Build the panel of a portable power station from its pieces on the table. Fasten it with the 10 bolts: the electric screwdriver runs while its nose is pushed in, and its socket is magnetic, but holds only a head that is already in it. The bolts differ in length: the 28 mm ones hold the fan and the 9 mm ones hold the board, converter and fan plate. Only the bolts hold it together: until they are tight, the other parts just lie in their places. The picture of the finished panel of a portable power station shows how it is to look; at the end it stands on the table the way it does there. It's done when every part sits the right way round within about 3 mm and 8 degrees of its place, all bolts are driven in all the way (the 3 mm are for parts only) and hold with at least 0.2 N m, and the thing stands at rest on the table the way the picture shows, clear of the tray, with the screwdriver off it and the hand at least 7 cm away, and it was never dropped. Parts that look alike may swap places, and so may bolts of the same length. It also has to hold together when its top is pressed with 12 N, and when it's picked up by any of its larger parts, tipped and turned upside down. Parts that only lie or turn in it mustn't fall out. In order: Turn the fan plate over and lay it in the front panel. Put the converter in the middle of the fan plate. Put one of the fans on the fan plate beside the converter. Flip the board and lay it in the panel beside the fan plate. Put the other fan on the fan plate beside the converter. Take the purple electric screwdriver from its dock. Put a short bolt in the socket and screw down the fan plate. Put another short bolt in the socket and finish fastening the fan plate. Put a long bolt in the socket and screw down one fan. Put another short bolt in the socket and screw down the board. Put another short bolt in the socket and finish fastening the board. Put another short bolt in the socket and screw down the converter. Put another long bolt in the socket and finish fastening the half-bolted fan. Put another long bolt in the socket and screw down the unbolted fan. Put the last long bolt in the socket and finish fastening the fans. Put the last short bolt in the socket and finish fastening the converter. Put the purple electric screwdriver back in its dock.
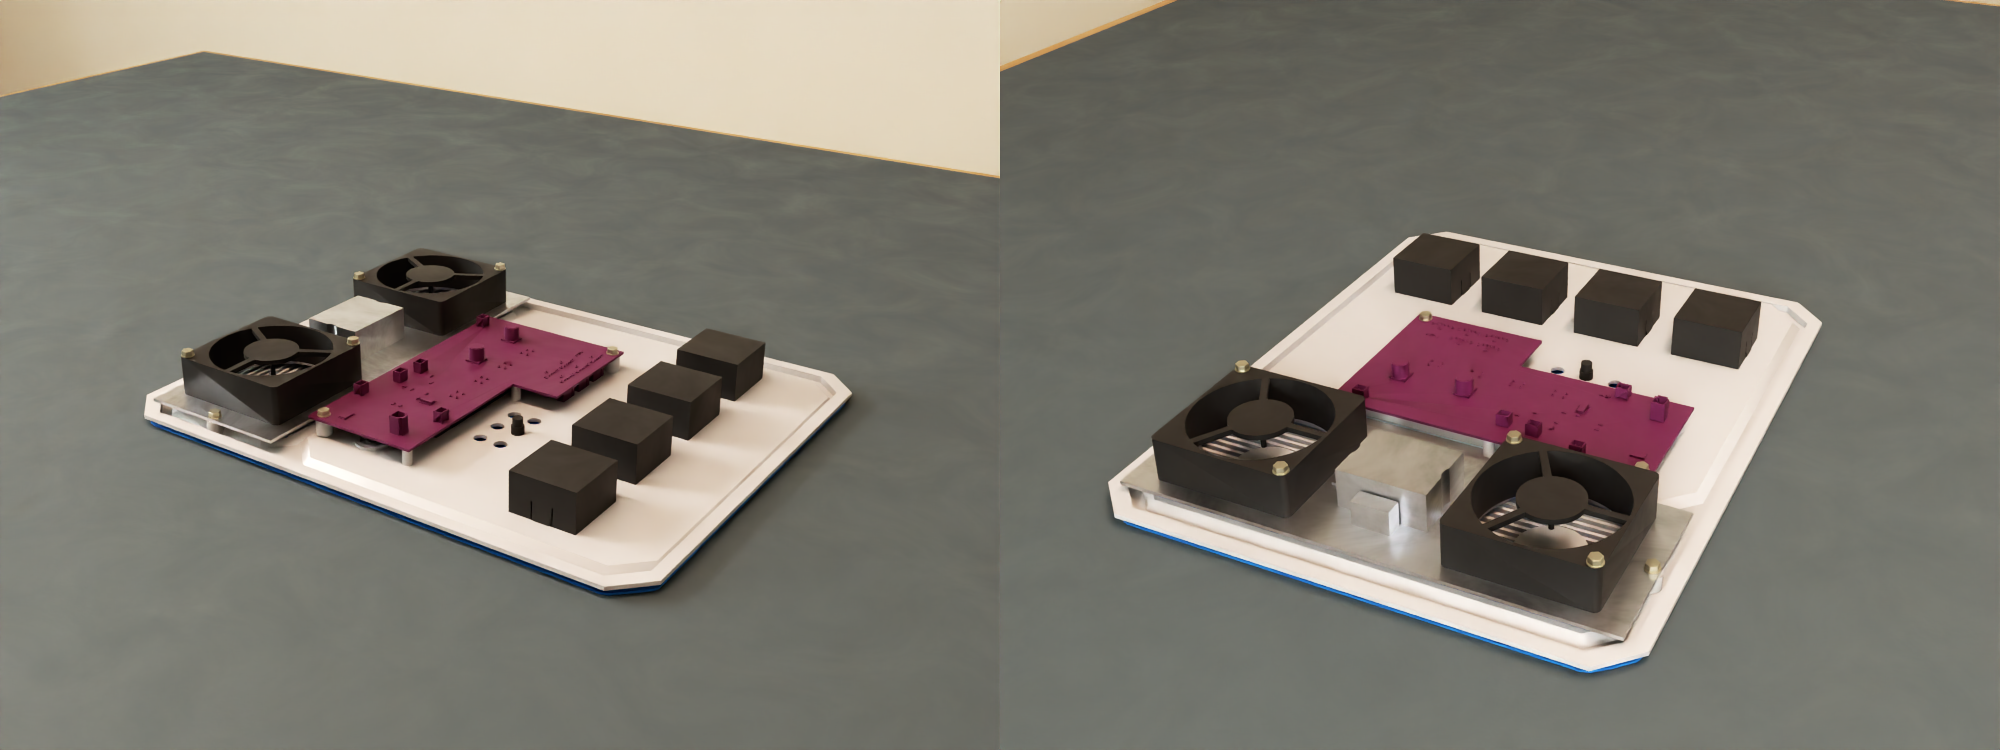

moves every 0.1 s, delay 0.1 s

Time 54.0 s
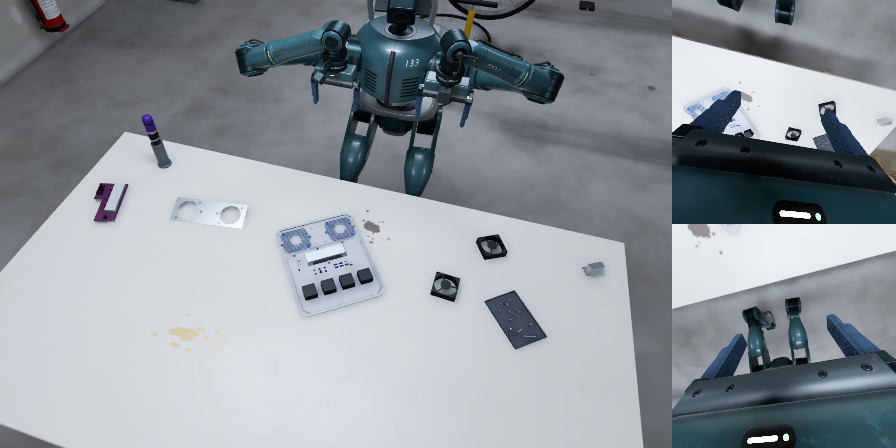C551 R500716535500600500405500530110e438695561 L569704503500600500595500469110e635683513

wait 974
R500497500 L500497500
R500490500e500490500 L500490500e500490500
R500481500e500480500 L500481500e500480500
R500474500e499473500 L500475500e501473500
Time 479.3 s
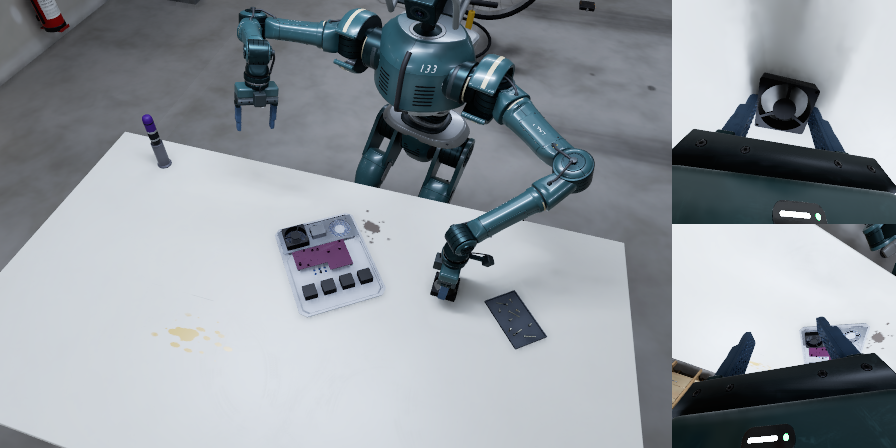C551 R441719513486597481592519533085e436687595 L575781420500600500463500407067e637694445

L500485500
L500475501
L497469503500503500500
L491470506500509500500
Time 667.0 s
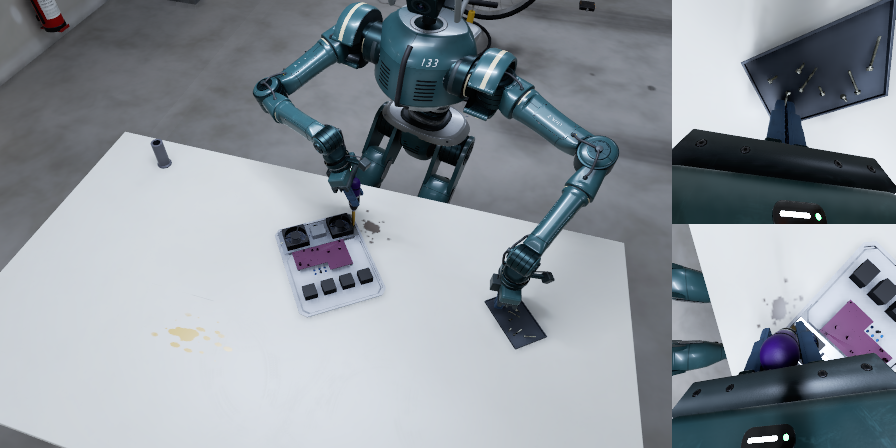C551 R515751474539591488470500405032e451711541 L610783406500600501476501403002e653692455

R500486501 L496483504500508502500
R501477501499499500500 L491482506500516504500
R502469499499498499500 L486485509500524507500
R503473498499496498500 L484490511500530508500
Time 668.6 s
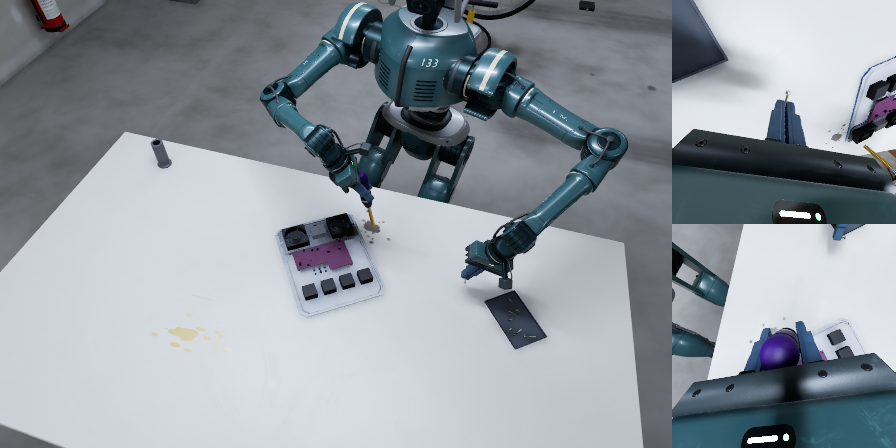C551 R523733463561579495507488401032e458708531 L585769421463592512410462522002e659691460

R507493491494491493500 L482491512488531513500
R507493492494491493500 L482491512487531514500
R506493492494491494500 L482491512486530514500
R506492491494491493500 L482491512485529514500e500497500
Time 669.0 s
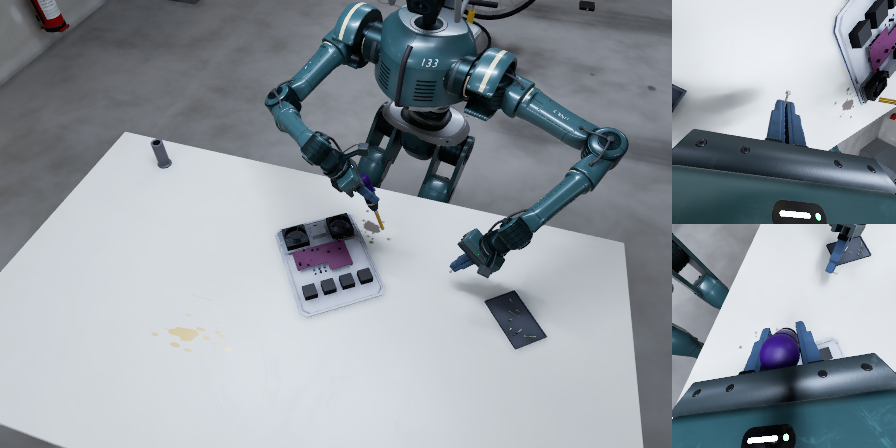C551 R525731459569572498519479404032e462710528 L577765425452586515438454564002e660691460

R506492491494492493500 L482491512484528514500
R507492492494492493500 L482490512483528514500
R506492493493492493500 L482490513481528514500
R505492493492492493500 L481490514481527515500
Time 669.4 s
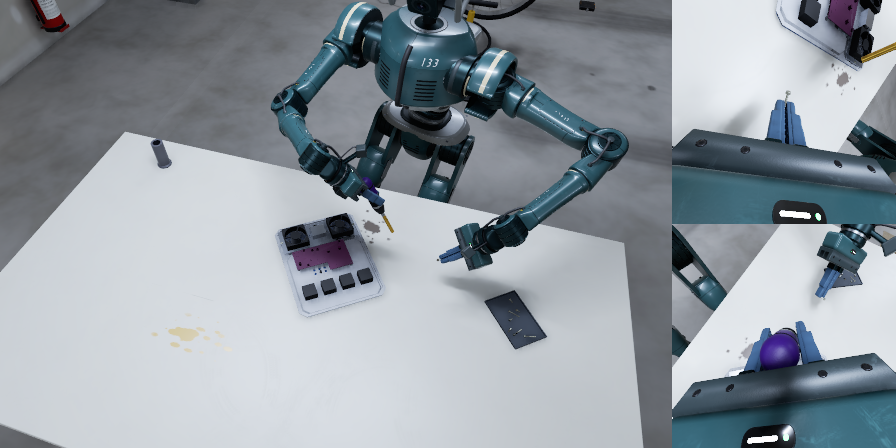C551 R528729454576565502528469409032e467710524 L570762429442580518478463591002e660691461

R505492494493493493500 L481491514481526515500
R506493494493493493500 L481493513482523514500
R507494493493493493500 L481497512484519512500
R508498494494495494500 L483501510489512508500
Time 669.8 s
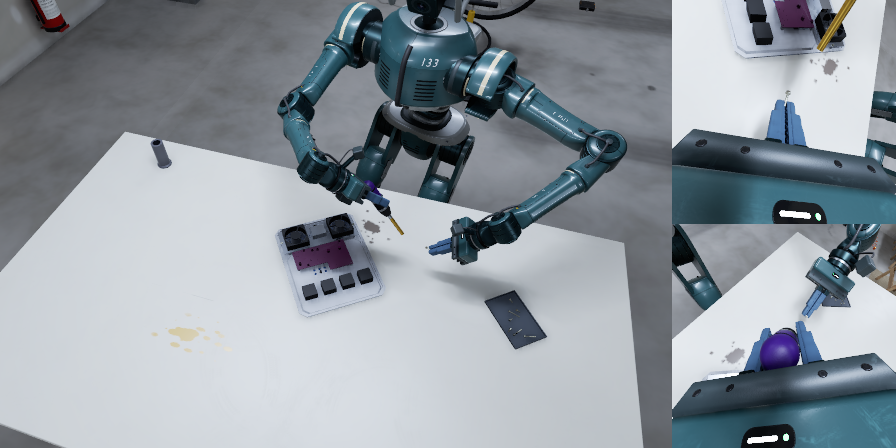C551 R531726450582557504534458416032e472709521 L562759434433572521519489598002e659692460

R509503496496497496500 L486503507494506504500
R509506498 L491503505
R507505499499499500500 L497502503499501500500
R504502500 L499499502
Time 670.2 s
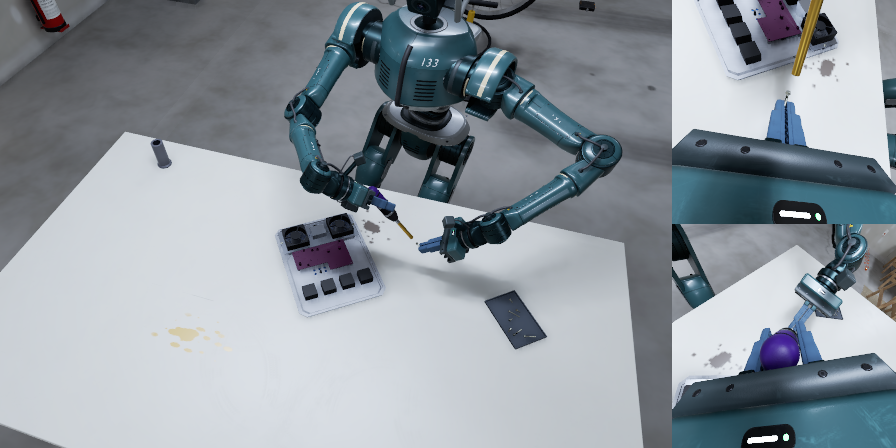C551 R534728448585553506536451421032e476710518 L556761437431569522530500595002e657694458

R501499501
hold
hold
hold
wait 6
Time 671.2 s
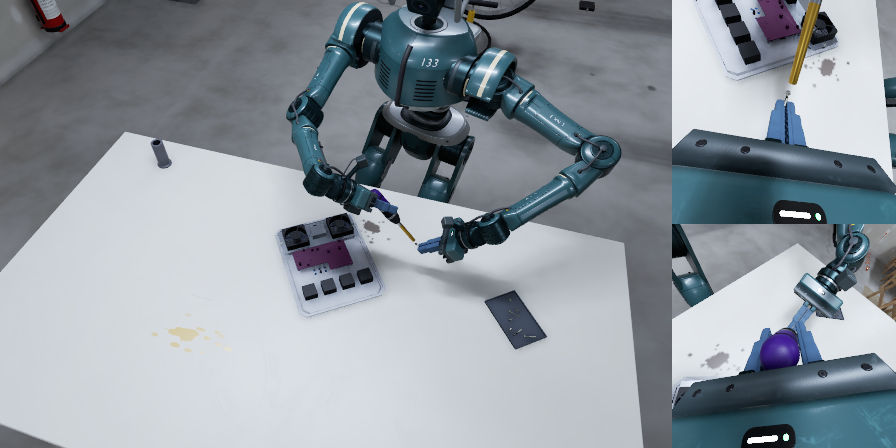C551 R535730447585553506536451421032e477710517 L556761437431569522531501595002e656694458

hold
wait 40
R500496501
R502499500
R503501499
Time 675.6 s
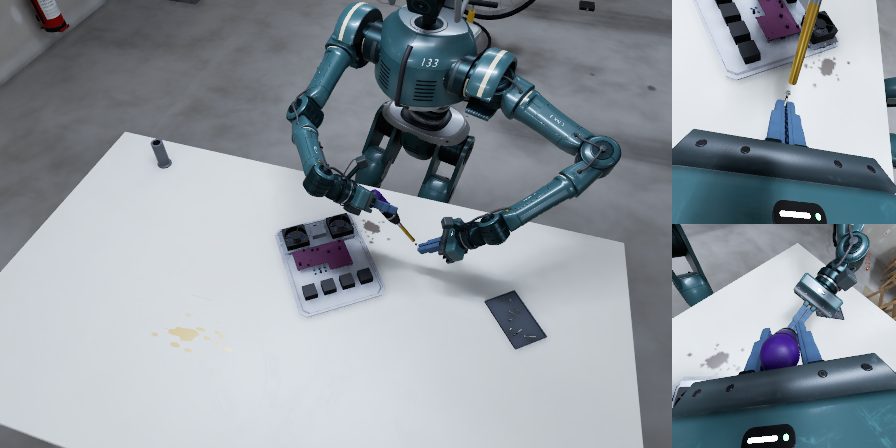C551 R535730447585553506536451421032e478711517 L556762437431569522531501595002e656695458

R503501499 L500495501
R502499500
R501498501
hold
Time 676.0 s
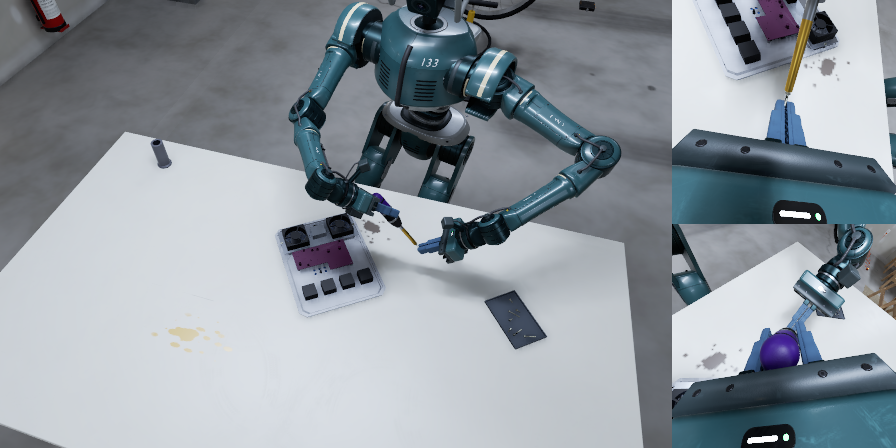C551 R537732446585553506536451421032e479711517 L556761437431569522531501595002e656694458

R500497502
R500497501
hold
R500496500
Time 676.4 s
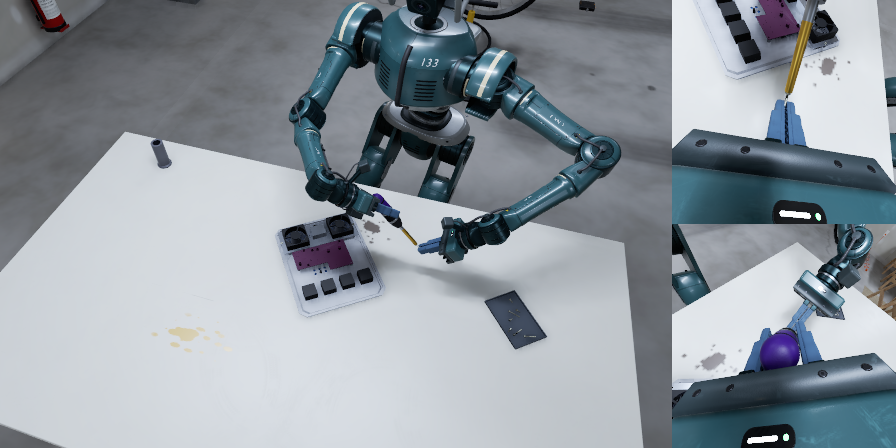C551 R537733446585552506536451421032e479711517 L556762437431569522531501595002e656695458

R501495500500500501500
R502495501
R502495503
hold
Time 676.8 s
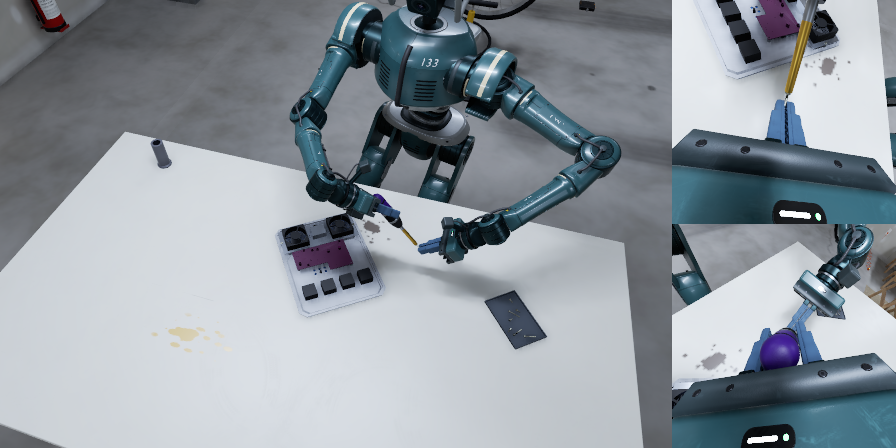C551 R537732446584553506537451421032e480711516 L556762437431569522531501595002e656694458

R500497503
R500497502502502499500
R501496500506507498500
R501496499511514497500
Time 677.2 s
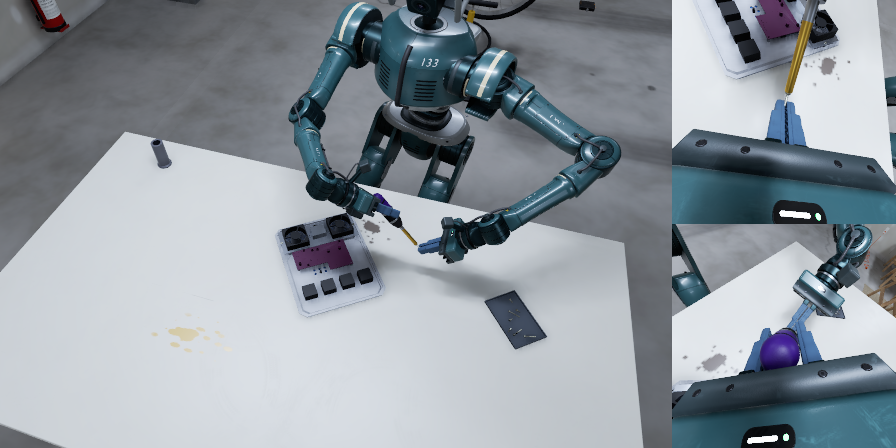C551 R537732446585552505534452419032e479711517 L556762437431569522531501595002e656694458

R501496498517522495500
R501496498521527493500
R501495497523529493500
R501496497523530493500
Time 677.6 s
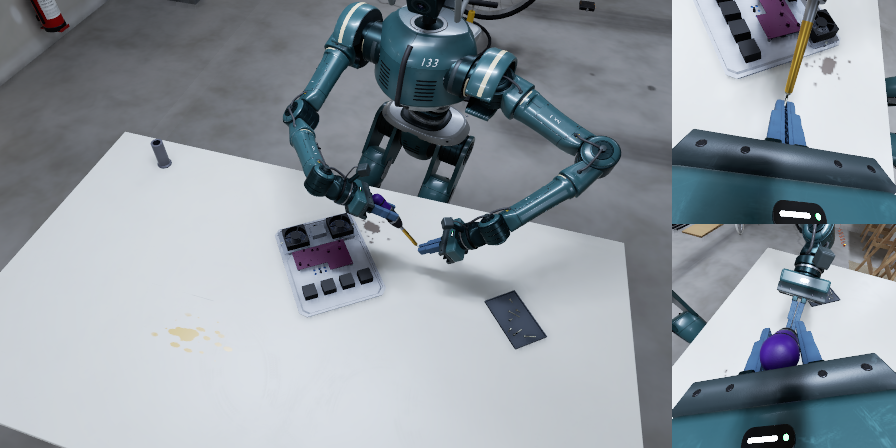C551 R538732445588546490503473404032e474717522 L556762437431569522531501595002e656695458

R500496497523530493500
R499497497523529493500
R498496497522528493500
R499496499516521495500
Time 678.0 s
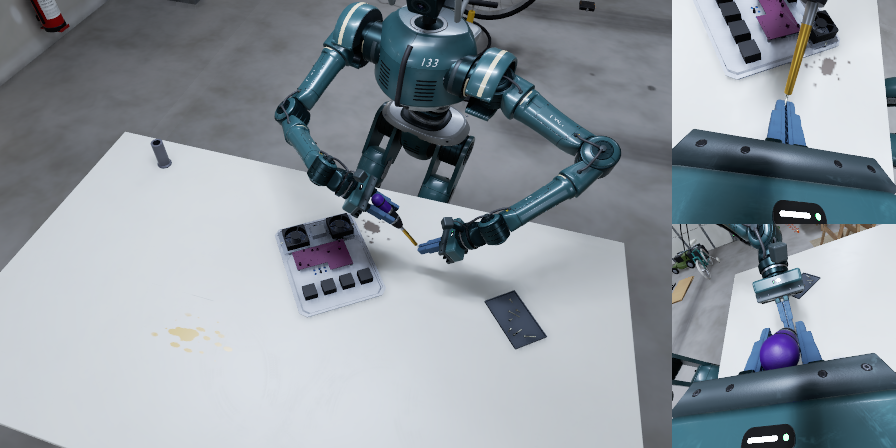C551 R538732443584544468462507408032e467721529 L556762437431569522531501595001e656695458

R499496501504506499500
R500496502496496502500
R500496502496495502500
hold
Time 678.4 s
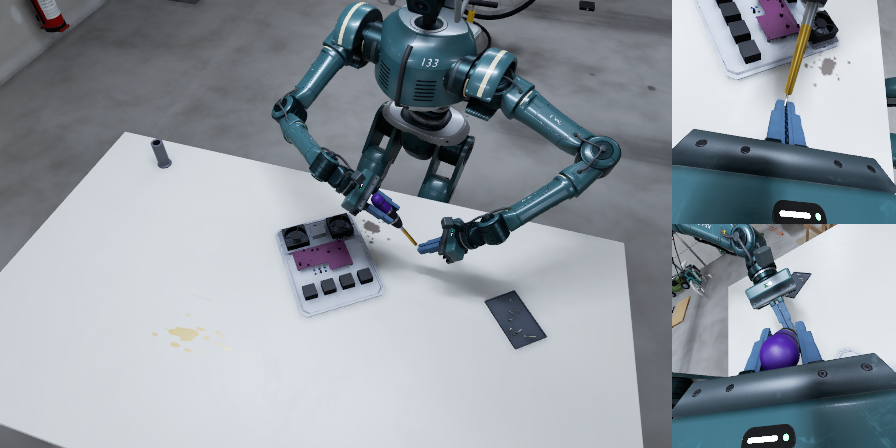C551 R538732443582545464454514412032e465720531 L556762437431569522531501595002e656695458

R500496501
hold
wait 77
L500495502500500501514
hold
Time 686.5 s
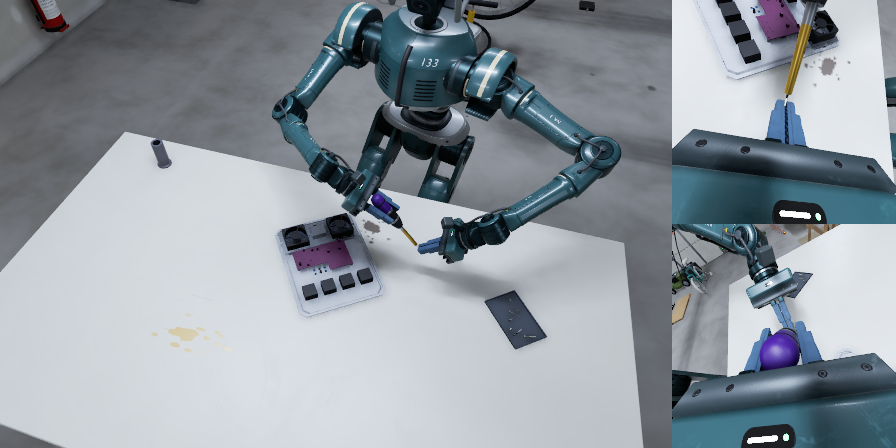C551 R538732443582545465455513412032e465720531 L556762437431569522531501595002e656695458

hold
R500494502499500499500
hold
L500496501
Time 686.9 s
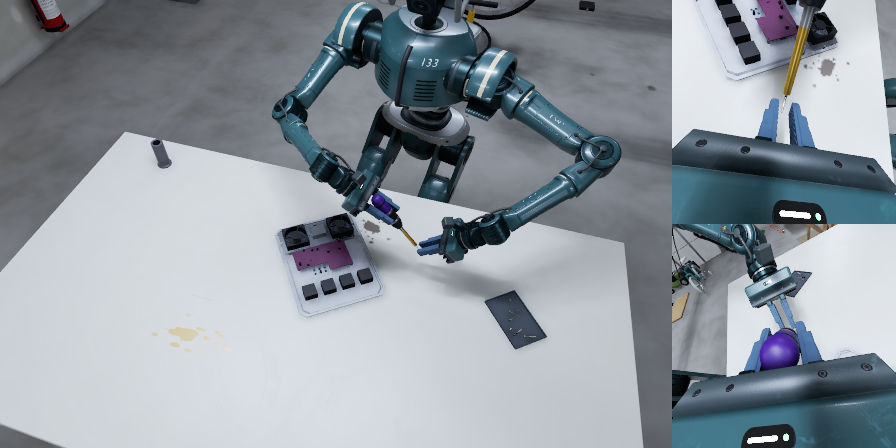C551 R538732443582545465455513412032e465720531 L556761437430568522531501595016e656694458

R500494501
L501495501
L504493501
R498493502 L511489498499501499500
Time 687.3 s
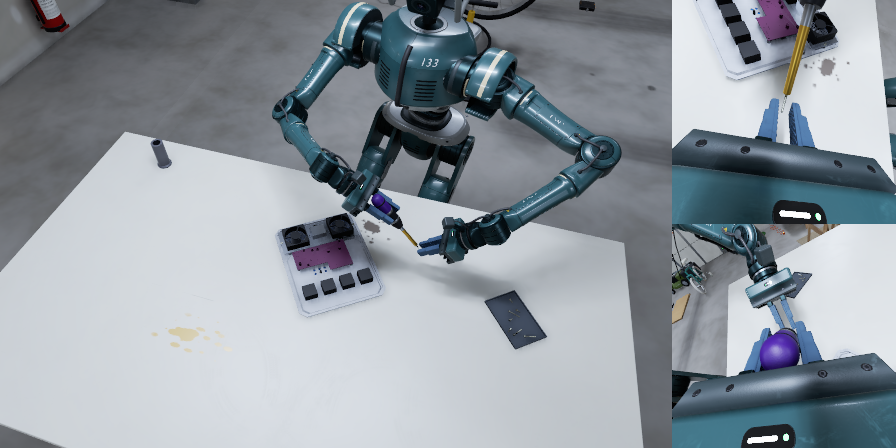C551 R538732443582545465455513412032e465721531 L556761437430568522531501595016e657694458

R495490503 L519485494497502497503
R486488505500500503500 L531489488493504493500
R476488507501499507500 L541498483489508489494
R464490509502497512500e485480504 L550505478486512485500
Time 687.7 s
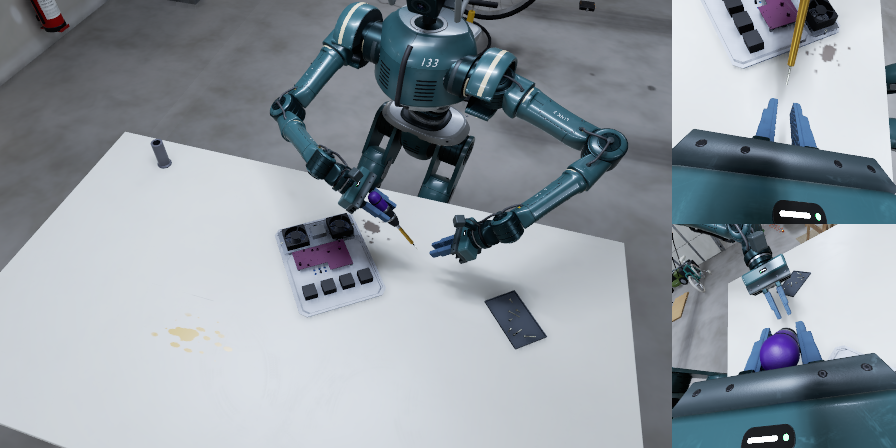C551 R534730444581547465455512412032e464719532 L566759433436574520535505594019e660692461

R456495511502496515500 L554507476485514483500
R451498512502495518500 L556510474485515481500
R451500511503495518500 L556512474486516481500
R450499510504495519500 L556512474487517480500
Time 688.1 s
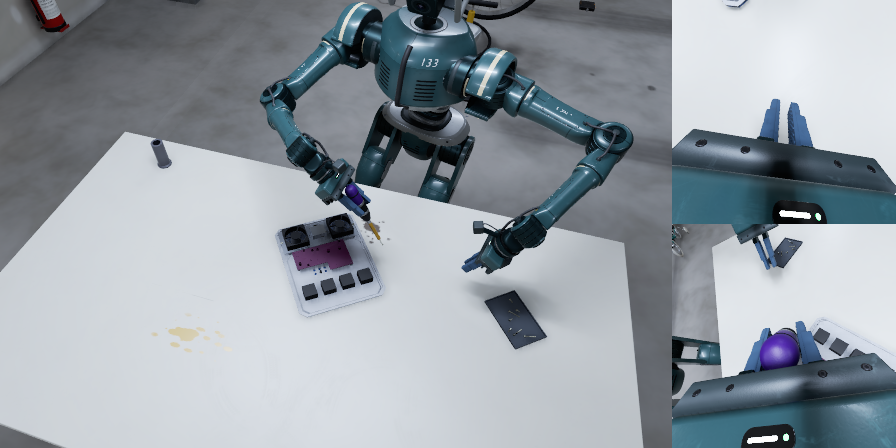C551 R516730448570565471458505409032e457711534 L588764422459590513555513582013e663690464

R449499511504495519500 L556511473488517480500
R450498511504494518500 L552511475490516480500
R450498511504494518500 L550512476491515481500
R456501510504495516500 L539515482494512485500
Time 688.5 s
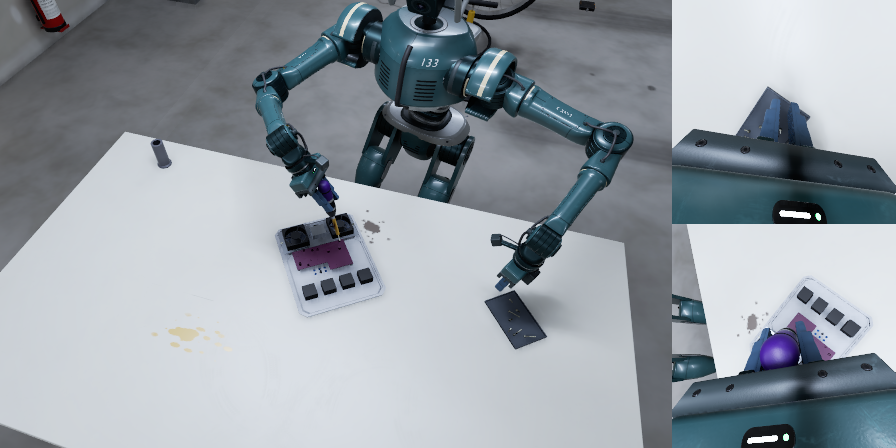C551 R495731452553583481465501406032e453701535 L611770411488599505576506565013e663690464

R465505509503496513500 L525519489496508490500
R478508506502497508500 L511519496498504495500
R489508504 L504514499
R497506502 L500506501
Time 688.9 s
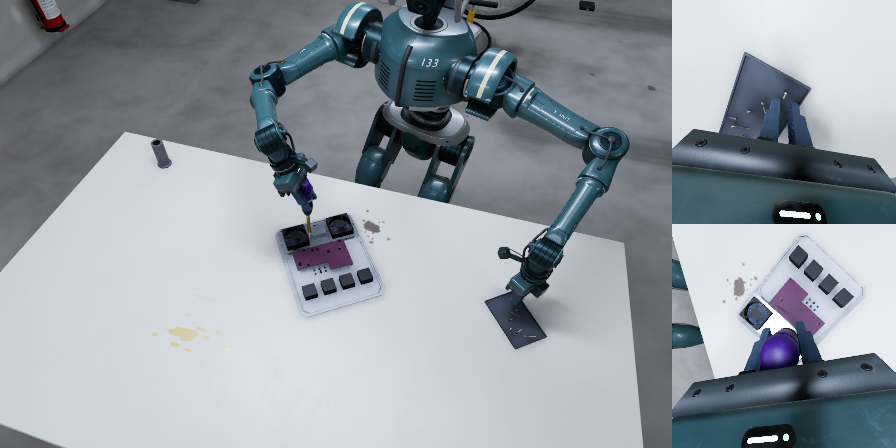C551 R482734455540591487470500405032e451696535 L620779407500600501582500557013e661692462

R499503502500500501500 L499500501499500500500
hold
hold
hold
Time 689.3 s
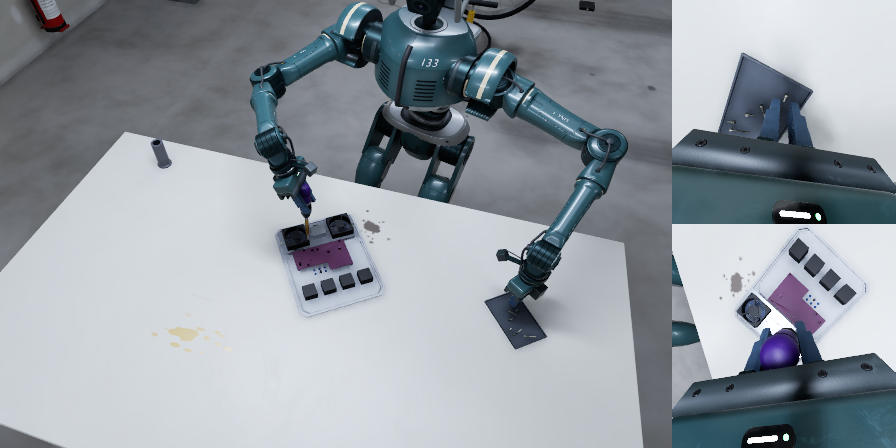C551 R482737455539591487470500405032e451697536 L620781407500600500582500557013e661692462

hold
hold
hold
hold
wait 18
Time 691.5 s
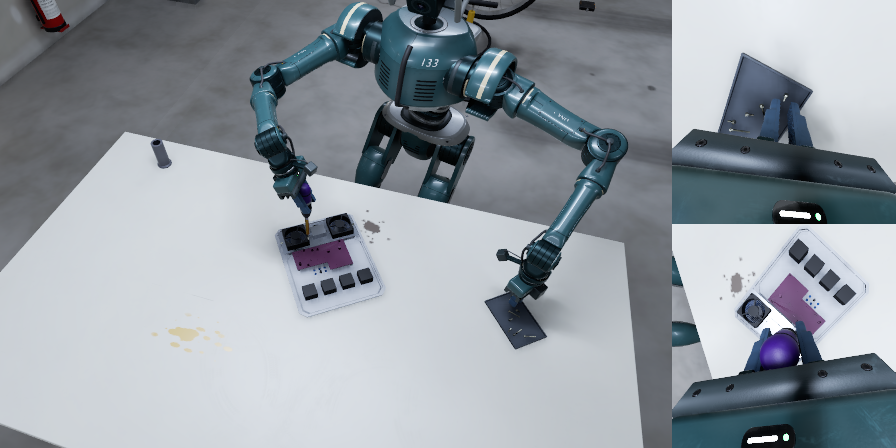C551 R482737455539591487470500405032e451697536 L620781407500600500582500557013e661692462

hold
hold
hold
hold
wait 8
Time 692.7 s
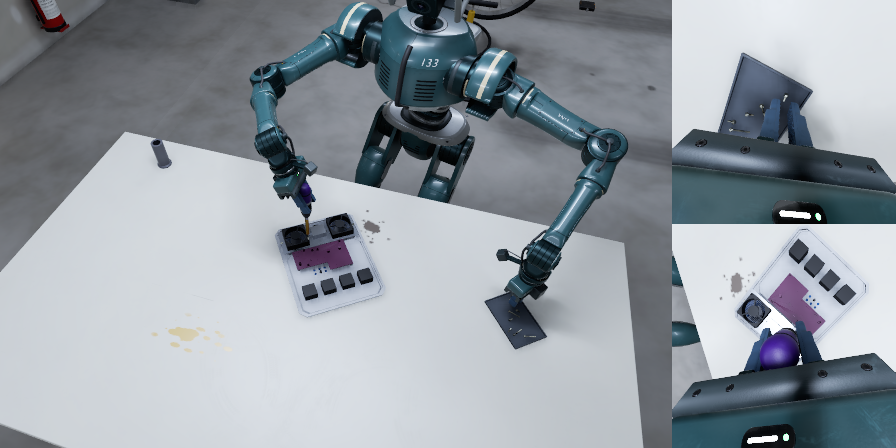C551 R482737455539591487470500405032e451697536 L620781407500600500582500557013e661692462

hold
hold
hold
hold
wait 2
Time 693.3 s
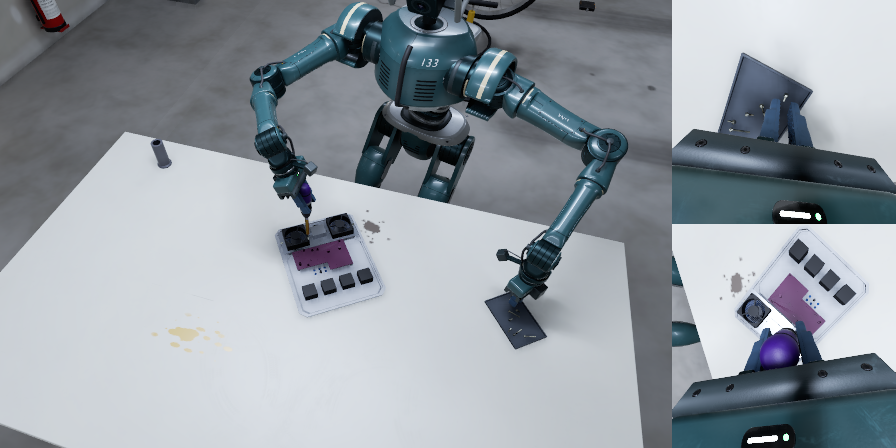C551 R482737455539591487470500405032e451697536 L620781407500600500582500557013e661692462

hold
hold
hold
hold
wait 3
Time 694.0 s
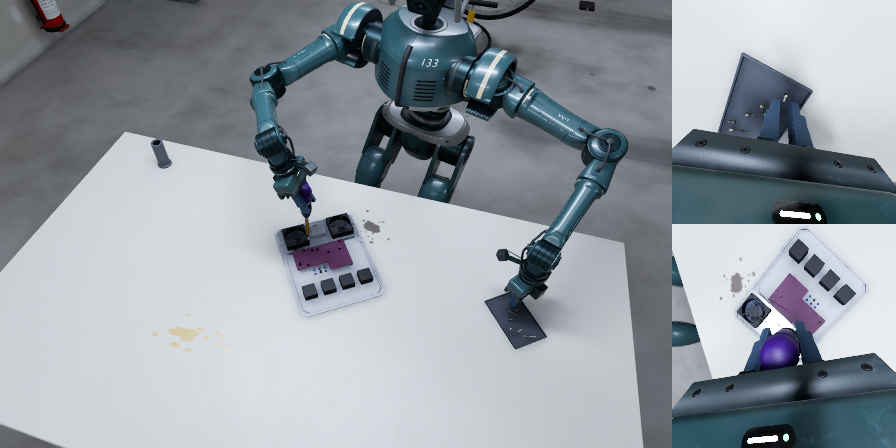C551 R482737455539591487470500405032e451697536 L620781407500600500582500557013e661692462

hold
hold
hold
hold
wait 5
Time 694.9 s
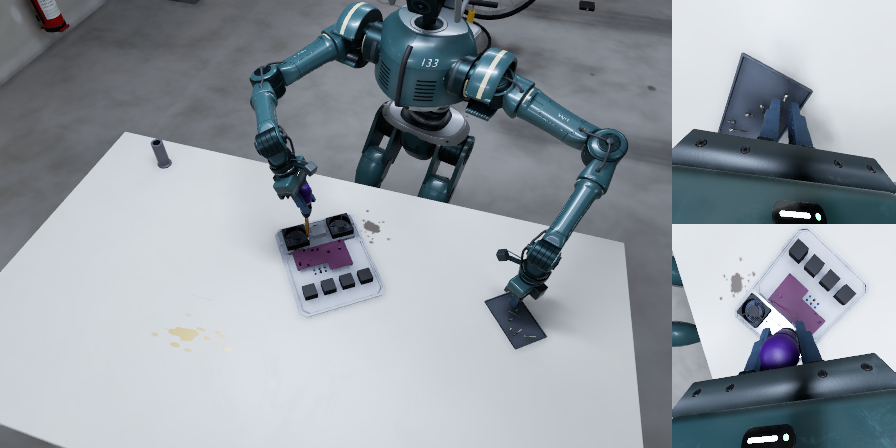C551 R482737455539591487470500405032e451697536 L620781407500600500582500557013e661692462

hold
hold
hold
hold
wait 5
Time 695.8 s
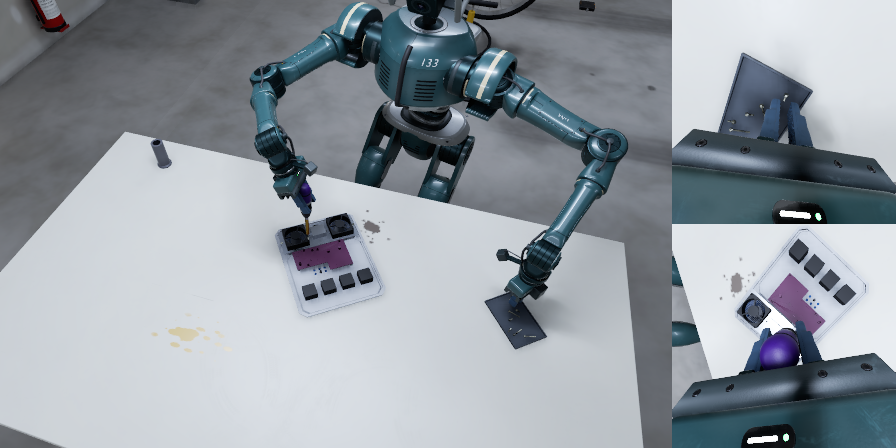C551 R482737455539591487470500405032e451697536 L620781407500600500582500557013e661692462

hold
hold
hold
hold
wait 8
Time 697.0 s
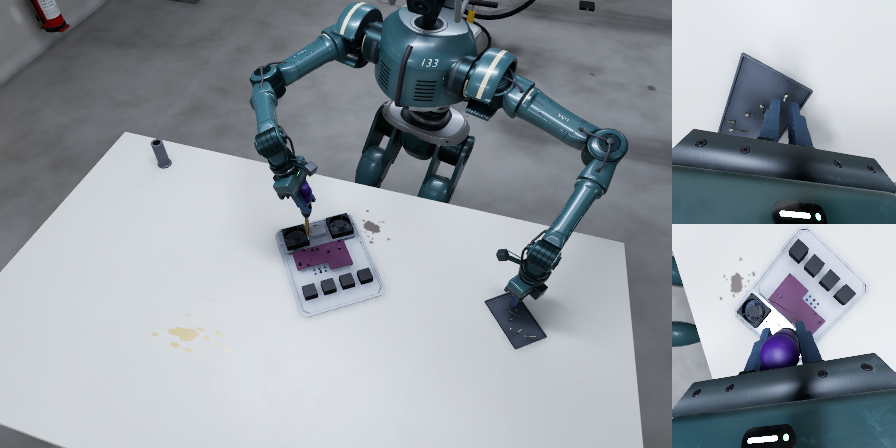C551 R482737455539591487470500405032e451697536 L620781407500600500582500557013e661692462

hold
hold
hold
hold
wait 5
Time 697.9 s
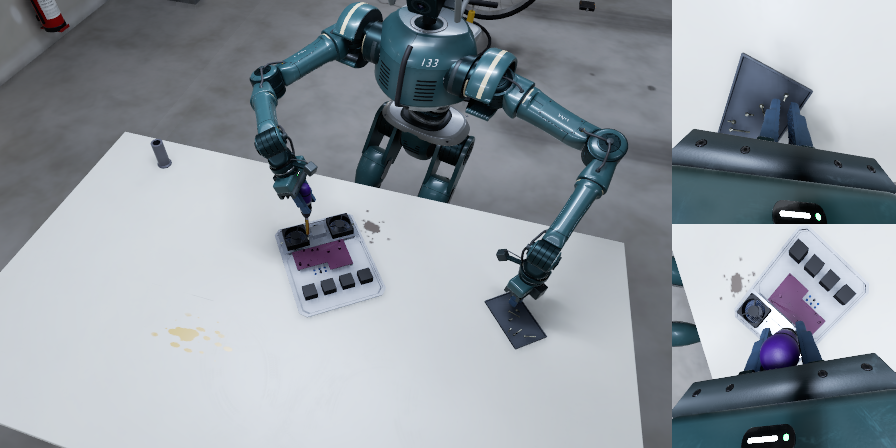C551 R482737455539591487470500405032e451697536 L620781407500600500582500557013e661692462

R500498501
R500499501
R500500501
hold
R499499501
